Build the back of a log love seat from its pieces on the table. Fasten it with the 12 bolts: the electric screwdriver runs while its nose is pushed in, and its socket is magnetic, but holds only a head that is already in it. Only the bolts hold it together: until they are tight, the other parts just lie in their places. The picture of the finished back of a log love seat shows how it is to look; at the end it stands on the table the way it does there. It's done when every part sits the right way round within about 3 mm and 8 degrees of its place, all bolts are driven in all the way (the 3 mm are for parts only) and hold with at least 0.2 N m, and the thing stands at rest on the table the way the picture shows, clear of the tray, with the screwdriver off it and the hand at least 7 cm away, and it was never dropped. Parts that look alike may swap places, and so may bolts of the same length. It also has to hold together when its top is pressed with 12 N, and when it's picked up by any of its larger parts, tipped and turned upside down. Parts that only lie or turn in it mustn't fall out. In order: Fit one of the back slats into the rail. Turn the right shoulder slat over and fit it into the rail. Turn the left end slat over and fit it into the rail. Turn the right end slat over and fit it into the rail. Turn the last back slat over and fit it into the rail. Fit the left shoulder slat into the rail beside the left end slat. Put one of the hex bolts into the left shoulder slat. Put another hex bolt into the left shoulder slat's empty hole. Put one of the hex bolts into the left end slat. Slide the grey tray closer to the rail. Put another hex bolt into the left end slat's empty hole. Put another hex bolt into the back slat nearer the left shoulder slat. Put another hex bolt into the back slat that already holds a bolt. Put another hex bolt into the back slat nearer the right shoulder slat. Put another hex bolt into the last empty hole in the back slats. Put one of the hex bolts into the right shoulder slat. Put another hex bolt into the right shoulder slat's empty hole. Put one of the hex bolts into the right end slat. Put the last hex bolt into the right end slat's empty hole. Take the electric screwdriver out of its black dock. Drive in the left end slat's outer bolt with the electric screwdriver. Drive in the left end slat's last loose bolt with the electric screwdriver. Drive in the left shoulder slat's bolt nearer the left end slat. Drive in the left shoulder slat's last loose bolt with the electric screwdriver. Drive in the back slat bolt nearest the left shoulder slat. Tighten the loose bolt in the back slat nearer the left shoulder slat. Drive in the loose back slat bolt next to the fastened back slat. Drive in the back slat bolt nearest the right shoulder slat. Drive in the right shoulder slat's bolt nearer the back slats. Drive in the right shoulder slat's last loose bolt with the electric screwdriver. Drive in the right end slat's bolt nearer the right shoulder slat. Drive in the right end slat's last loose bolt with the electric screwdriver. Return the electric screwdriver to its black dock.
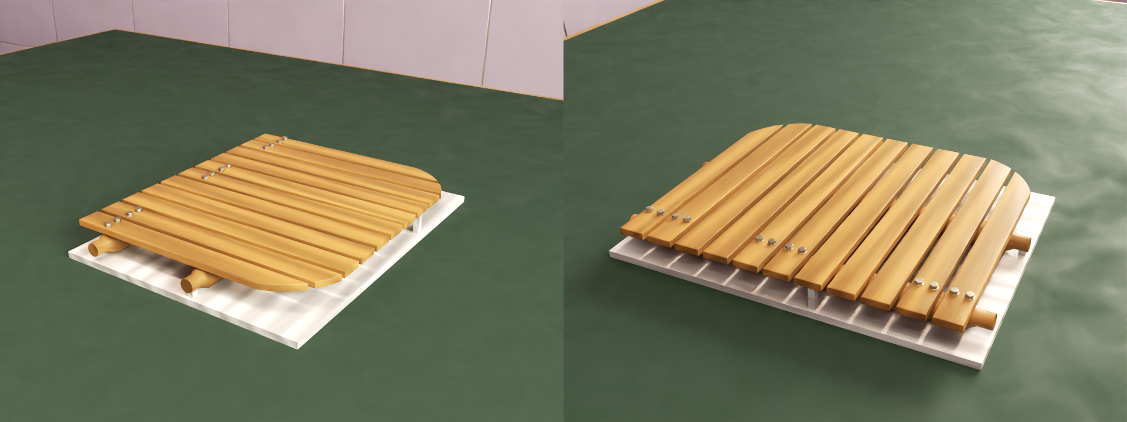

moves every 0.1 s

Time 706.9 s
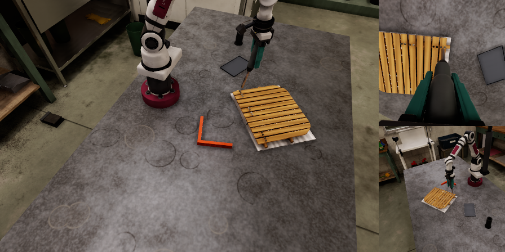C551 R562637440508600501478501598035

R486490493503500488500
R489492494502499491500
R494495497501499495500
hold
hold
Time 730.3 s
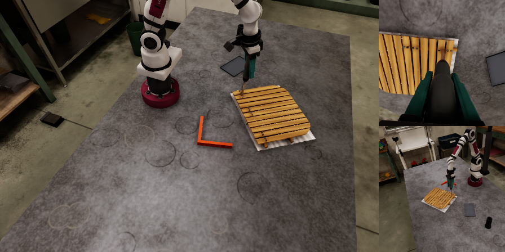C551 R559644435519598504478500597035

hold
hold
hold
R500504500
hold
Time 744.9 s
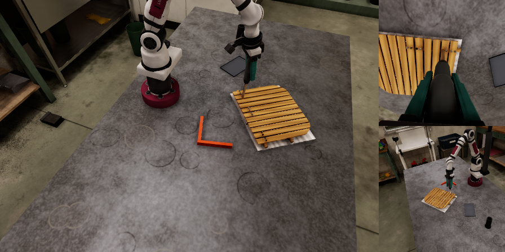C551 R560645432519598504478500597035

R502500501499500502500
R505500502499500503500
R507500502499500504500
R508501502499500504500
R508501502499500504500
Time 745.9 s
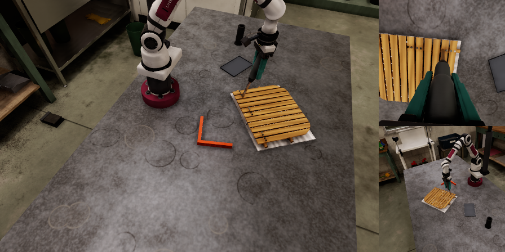C551 R566645433499600499477500597035

R507502502499500504500
R507502502499500504500
R508503502499500504500
R508503502499500504500
R507503501500500504500
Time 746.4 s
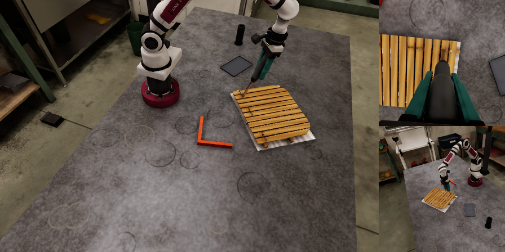C551 R569646434486599496477501597035

R506502501500500503500
R506502501499500503500
R505502501499500503500
R503502501500500502500
R501500501500500501500
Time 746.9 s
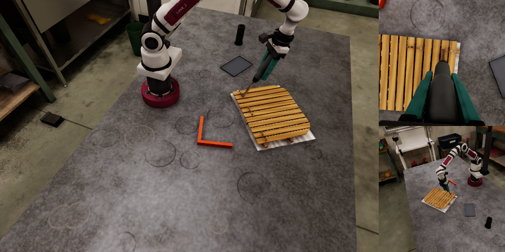C551 R572647435478597495477500597035

R500498500
R500494500
R500490500
R500486500
R498485499500500499500
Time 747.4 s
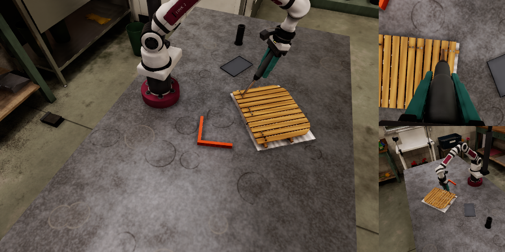C551 R572643435478597495477500597035

R496488493501500495500
R494492487502500491500
R492492480503500488500
R489489475504500486500
R489489473504500485500
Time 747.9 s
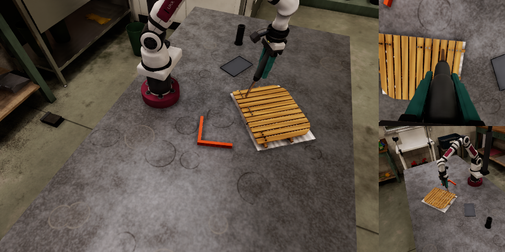C551 R568639428494600499477500597035

R490490473503500485500
R491491477502500487500
R493493483501500491500
R496496490501500495500
R498498497
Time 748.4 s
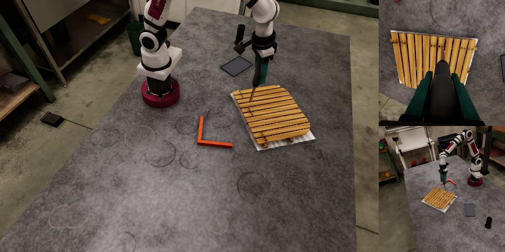C551 R564635416518598504477500597035

hold
R500499500499500501500
hold
R500499500500500500500
hold
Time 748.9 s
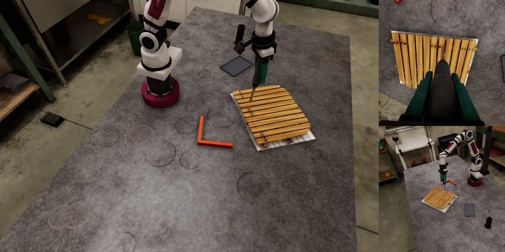C551 R563634416518598504477501597035

hold
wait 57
R500500500
R500503500
R500507500
R499510500
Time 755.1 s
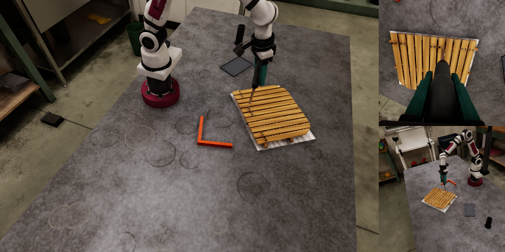C551 R564637416518598504477501597035

R500511500
R500509500
R500507500
R500504500
R500503500
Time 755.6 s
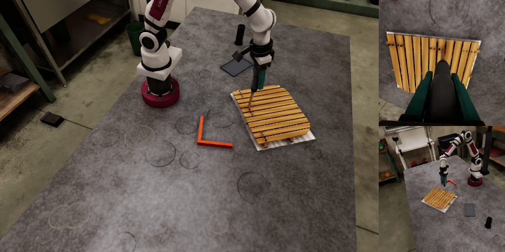C551 R564641416518598504477501597035

R500503500
R500502500
R500501500
hold
R499501500
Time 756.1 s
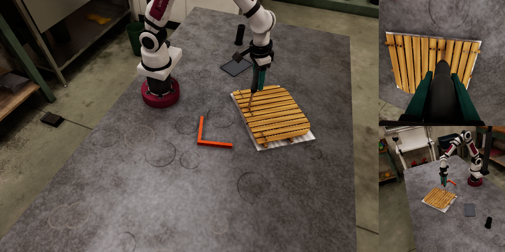C551 R564642416518598504477501597035

R499502500
hold
R500503500
hold
R499503500
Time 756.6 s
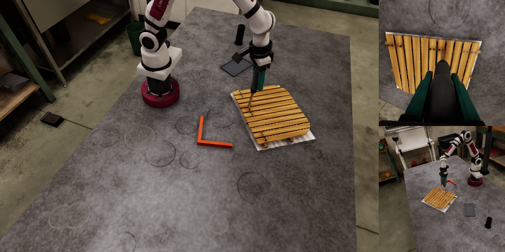C551 R564643416519598504477501597035

R499503500
R500503500
R500504500
hold
hold
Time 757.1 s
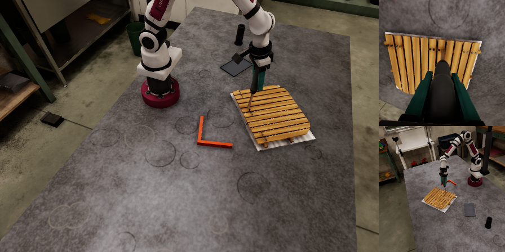C551 R564643416519598504477501597035

R500503500
R500504500
hold
hold
hold
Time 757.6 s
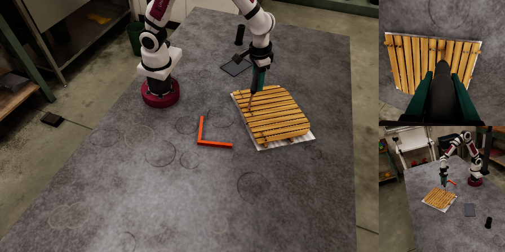C551 R564643416518598504477500597035

hold
hold
hold
R499503500
hold
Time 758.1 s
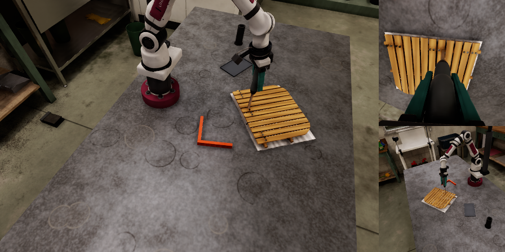C551 R563644416519598504477501597035

R499503500
hold
hold
R500503500
hold
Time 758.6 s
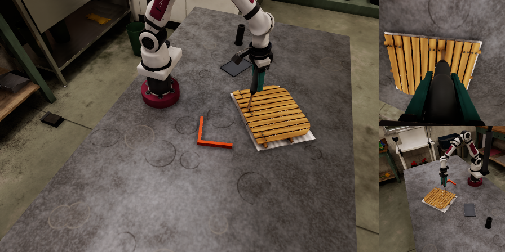C551 R563644416519598504477501597035

R499504500
hold
hold
hold
R500504500
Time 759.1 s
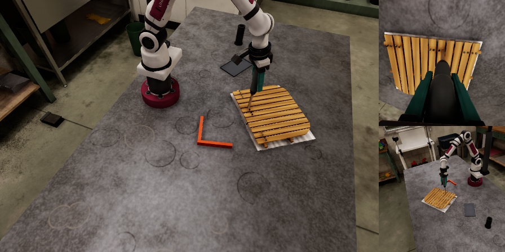C551 R563644416519598504477501597035

hold
hold
hold
R499504500
hold
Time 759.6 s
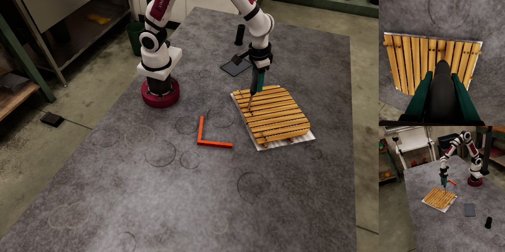C551 R563645416519598504477501597035

R500504500
hold
hold
R499504500
hold
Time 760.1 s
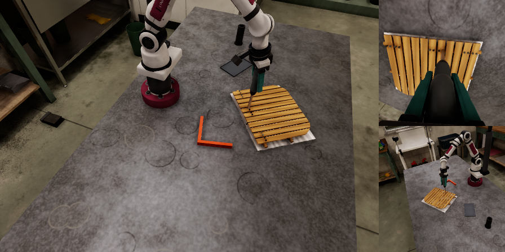C551 R563645416519598504477501597035

hold
hold
hold
hold
hold
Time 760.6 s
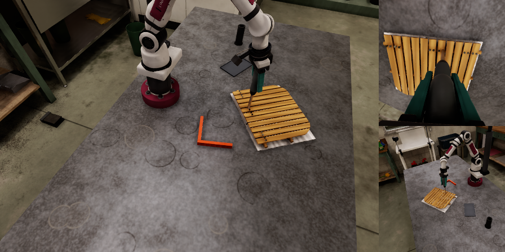C551 R563645416519598504477501597035

hold
hold
hold
hold
hold
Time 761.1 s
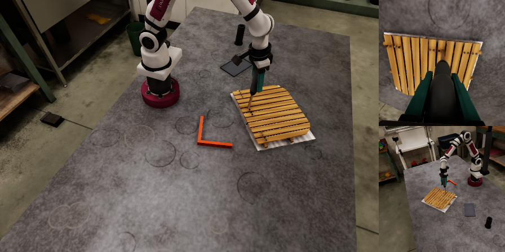C551 R563645416519598504477501597035

hold
hold
hold
hold
R501502500500500501500
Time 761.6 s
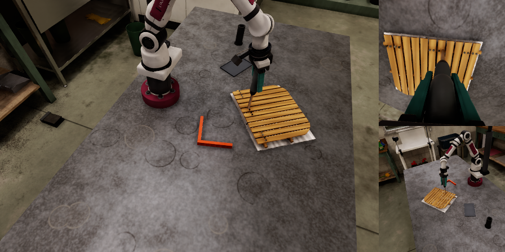C551 R563645416519598504477501597035

R503500501500500502500
R505500501499500503500
R506500501499500504500
R507501502499500504500
R508502503499500504500
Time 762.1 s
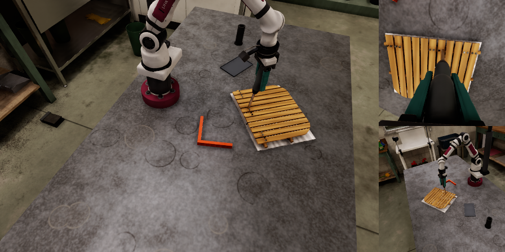C551 R566644416509600501477501597035

R508502503499500504500
R508502502499500504500
R507502502499500504500
R507502502500500504500
R508503502500500504500
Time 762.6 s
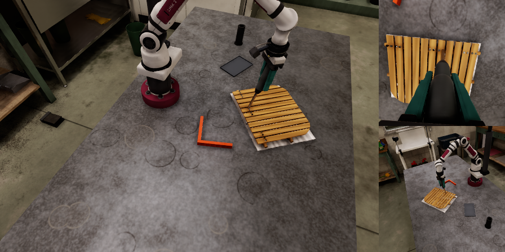C551 R570645417497600499477501597035

R508502502499500504500
R508503502499500503500
R508503502500500503500
R508503502499500504500
R508503502499500504500
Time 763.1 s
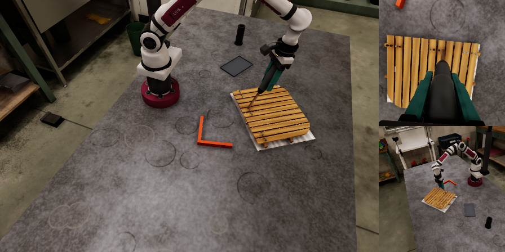C551 R573646418485599496477501597035

R507503502500500503500
R506503502500500503500
R505503501500500502500
R504502501500500502500
hold
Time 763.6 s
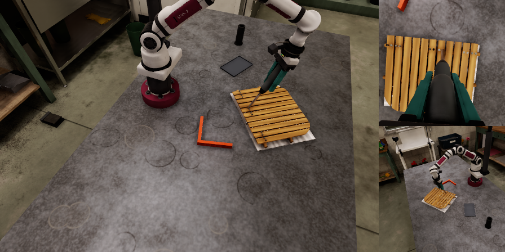C551 R575647419477597494477501597035

R501498500500500500500
R501494500
R500491500
R499487500500500499500
R498485499501500498500
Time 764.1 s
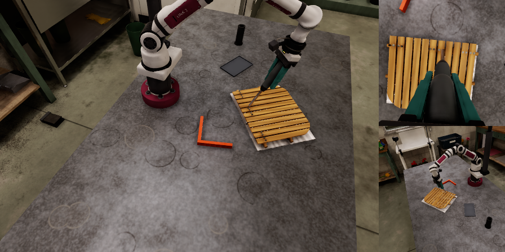C551 R575643419479598494477501597035

R495488498502500495500
R492492496502500492500
R488491494503500488500
R485489493504500486500
R484488493504500485500
